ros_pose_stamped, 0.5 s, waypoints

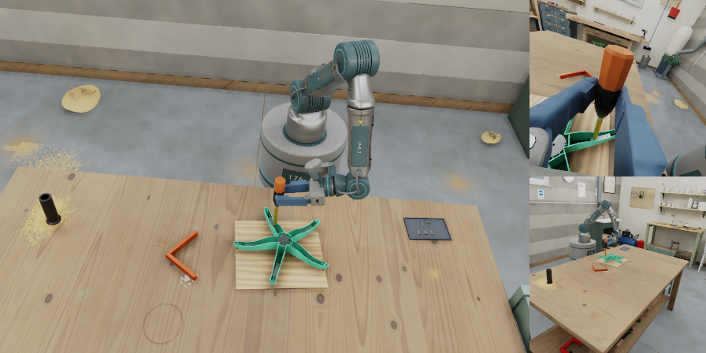R 441 -92 183, 0 -97 -24, -100 0 -1, 31. Base. Camera 1503 -129 1283, -71 -1 -70, -6 100 6
pose: {position: {x: 0.4415, y: -0.0917, z: 0.1832}, orientation: {x: 0.554, y: -0.558, z: 0.438, w: 0.436}}
gripper: {position: 0.0310}
base: {forward: 0.0000, left: 0.0000, turn_left: 0.000}

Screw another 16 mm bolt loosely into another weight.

pose: {position: {x: 0.4414, y: -0.0917, z: 0.1807}, orientation: {x: 0.554, y: -0.559, z: 0.438, w: 0.435}}
gripper: {position: 0.0218}
base: {forward: 0.0000, left: 0.0002, turn_left: 0.000}
